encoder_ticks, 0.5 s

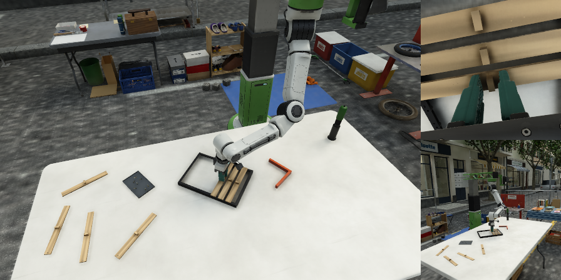R joints 17 42 70 63 -39 -82 55, 613 -430 39, 0 0 -100, 77 -63 0, 24. Torso joints 562. Base. Camera 1386 -648 1032, -72 15 -68, 23 97 -3
2239,2524,2842,2767,1602,1112,2672,24,562,0,0,2048

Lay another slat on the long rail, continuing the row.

2226,2532,2843,2805,1598,1079,2661,24,562,0,0,2048
